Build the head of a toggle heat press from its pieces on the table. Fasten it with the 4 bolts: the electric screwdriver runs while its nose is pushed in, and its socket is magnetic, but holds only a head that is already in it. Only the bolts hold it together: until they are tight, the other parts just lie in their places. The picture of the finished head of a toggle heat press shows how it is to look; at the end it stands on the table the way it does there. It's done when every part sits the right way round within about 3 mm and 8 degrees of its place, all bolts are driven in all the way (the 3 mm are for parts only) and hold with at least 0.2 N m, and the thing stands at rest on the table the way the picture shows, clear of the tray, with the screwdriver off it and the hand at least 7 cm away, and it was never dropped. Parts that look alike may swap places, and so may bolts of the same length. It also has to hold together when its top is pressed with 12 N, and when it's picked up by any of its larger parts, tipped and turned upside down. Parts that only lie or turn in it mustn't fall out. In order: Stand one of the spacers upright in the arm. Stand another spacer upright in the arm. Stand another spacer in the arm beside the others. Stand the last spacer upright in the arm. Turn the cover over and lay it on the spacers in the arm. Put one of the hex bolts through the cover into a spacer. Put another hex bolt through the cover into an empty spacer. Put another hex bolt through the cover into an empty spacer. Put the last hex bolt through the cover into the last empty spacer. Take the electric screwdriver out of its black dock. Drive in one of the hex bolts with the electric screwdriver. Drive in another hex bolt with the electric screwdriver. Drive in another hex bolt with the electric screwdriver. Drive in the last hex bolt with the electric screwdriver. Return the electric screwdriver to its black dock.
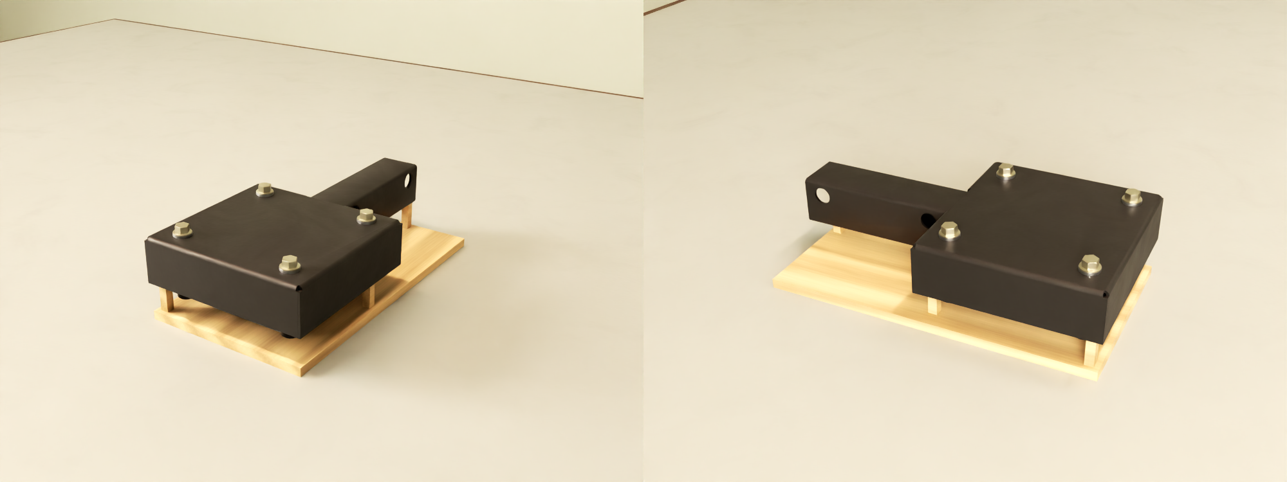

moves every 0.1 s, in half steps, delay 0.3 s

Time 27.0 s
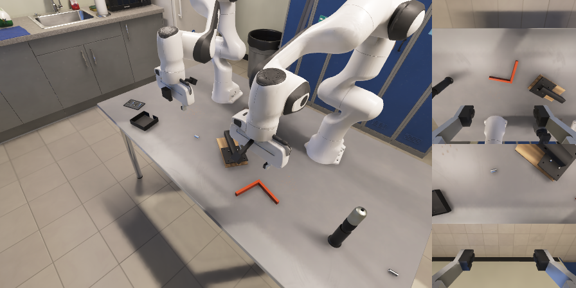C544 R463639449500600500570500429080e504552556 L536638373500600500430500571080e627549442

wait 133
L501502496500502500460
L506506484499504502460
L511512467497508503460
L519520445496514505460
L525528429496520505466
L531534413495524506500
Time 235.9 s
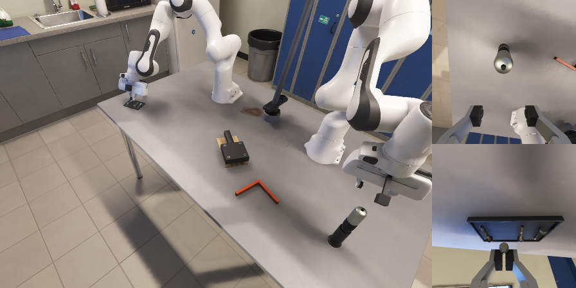C544 R370705556480588457591500459003e454583611 L622645349500600500414500551056e640547458

hold
hold
hold
R500500500
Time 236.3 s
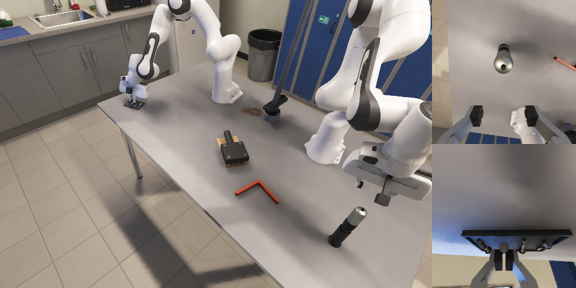C544 R370709556480588457591500459003e452586611 L622645349500600500414500551056e640547458

hold
R500500500500500500514
R500500500500500500508
hold
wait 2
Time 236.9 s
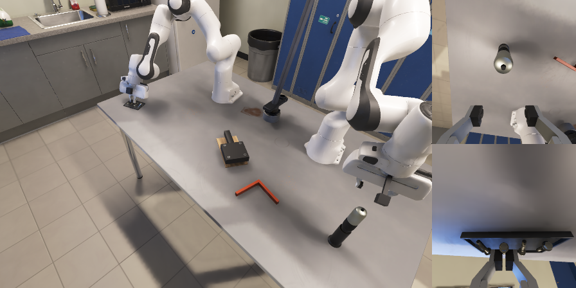C544 R370709556480588457591500459003e452586611 L622645349500600500414500551056e640547458

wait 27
R500496500
R499484502
R497468500500500500505
R497452497
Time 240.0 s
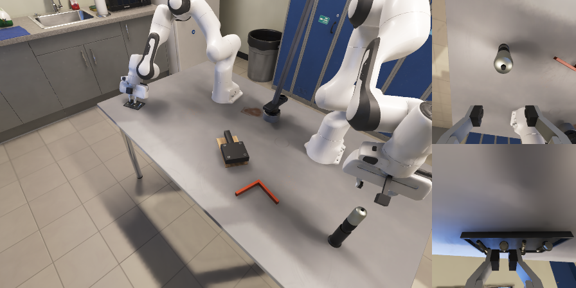C544 R370709556480588457591500459011e452586611 L622645349500600500414500551056e640547458

R497448492
R492460488500500500497
R495478482
R496492489
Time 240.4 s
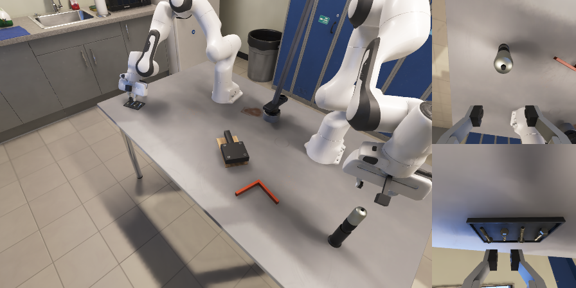C544 R370703556480588457591500459016e455582611 L622645349500600500414500551056e640547458

hold
hold
hold
hold
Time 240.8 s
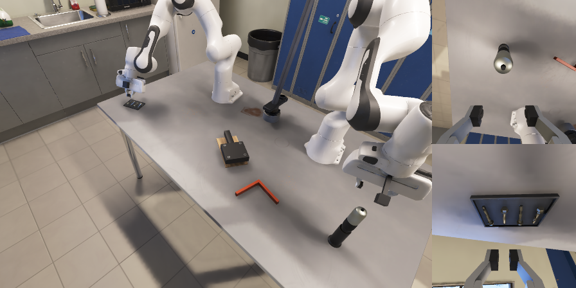C544 R369697553480588457591501459013e456579609 L622645349500600500414500551056e640547458

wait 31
R500502500
R502512504
R505526510500502500500
R507538514500504500500
R507540514500504500500
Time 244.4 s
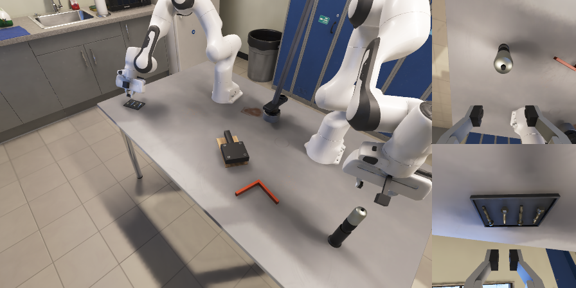C544 R369698553480588457591500459013e456579609 L622645349500600500414500551056e640547458

R505536507
R502524504
R501514498
R499504502
